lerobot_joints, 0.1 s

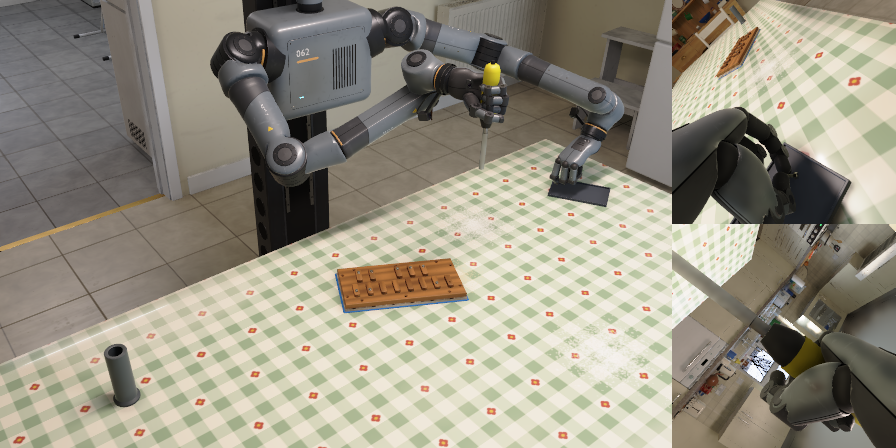R joints 54 12 -50 101 -22 -67 -27, 635 90 385, 93 -36 -2, 36 93 -1, 0, tips 38 58 105, 24 37 70, 6 36 70, -12 33 63. L joints 22 69 -20 66 110 -86 -94, 489 508 20, 0 -1 -100, -14 99 -1, 0, tips 18 -40 106, 24 -53 108, 6 -44 68, -13 -41 61. Torso joints 598. Base. Camera 1553 -823 950, -72 43 -55, 52 86 -2
{"right_j1.pos": 53.7, "right_j2.pos": 12.1, "right_j3.pos": -50.5, "right_j4.pos": 101.1, "right_j5.pos": -22.5, "right_j6.pos": -67.0, "right_j7.pos": -26.9, "right_grip.pos": 0, "right_thumb_x.pos": 37.8, "right_thumb_y.pos": 58.1, "right_thumb_z.pos": 105.0, "right_index_x.pos": 24.0, "right_index_y.pos": 36.7, "right_index_z.pos": 70.4, "right_middle_x.pos": 5.6, "right_middle_y.pos": 35.8, "right_middle_z.pos": 69.6, "right_ring_x.pos": -12.5, "right_ring_y.pos": 32.8, "right_ring_z.pos": 63.4, "left_j1.pos": 21.6, "left_j2.pos": 69.3, "left_j3.pos": -19.7, "left_j4.pos": 66.0, "left_j5.pos": 109.7, "left_j6.pos": -86.5, "left_j7.pos": -94.5, "left_grip.pos": 0, "left_thumb_x.pos": 17.6, "left_thumb_y.pos": -40.2, "left_thumb_z.pos": 106.4, "left_index_x.pos": 24.4, "left_index_y.pos": -52.5, "left_index_z.pos": 108.1, "left_middle_x.pos": 5.6, "left_middle_y.pos": -44.0, "left_middle_z.pos": 68.1, "left_ring_x.pos": -13.3, "left_ring_y.pos": -40.8, "left_ring_z.pos": 61.1, "t1.pos": 598.1, "forward.pos": 0.0, "left.pos": 0.0, "turn_left.pos": 0.0}

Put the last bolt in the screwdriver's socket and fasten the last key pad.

{"right_j1.pos": 53.7, "right_j2.pos": 12.0, "right_j3.pos": -50.3, "right_j4.pos": 101.3, "right_j5.pos": -22.2, "right_j6.pos": -67.2, "right_j7.pos": -27.1, "right_grip.pos": 0, "right_thumb_x.pos": 37.0, "right_thumb_y.pos": 61.7, "right_thumb_z.pos": 103.2, "right_index_x.pos": 22.1, "right_index_y.pos": 44.7, "right_index_z.pos": 57.4, "right_middle_x.pos": 8.6, "right_middle_y.pos": 45.7, "right_middle_z.pos": 56.8, "right_ring_x.pos": -10.5, "right_ring_y.pos": 43.6, "right_ring_z.pos": 53.6, "left_j1.pos": 21.5, "left_j2.pos": 69.9, "left_j3.pos": -19.3, "left_j4.pos": 66.7, "left_j5.pos": 110.2, "left_j6.pos": -86.9, "left_j7.pos": -93.9, "left_grip.pos": 0, "left_thumb_x.pos": 18.0, "left_thumb_y.pos": -41.8, "left_thumb_z.pos": 106.0, "left_index_x.pos": 24.5, "left_index_y.pos": -49.5, "left_index_z.pos": 106.0, "left_middle_x.pos": 5.6, "left_middle_y.pos": -44.0, "left_middle_z.pos": 68.3, "left_ring_x.pos": -13.4, "left_ring_y.pos": -40.8, "left_ring_z.pos": 61.2, "t1.pos": 598.2, "forward.pos": 0.0, "left.pos": 0.0, "turn_left.pos": 0.0}
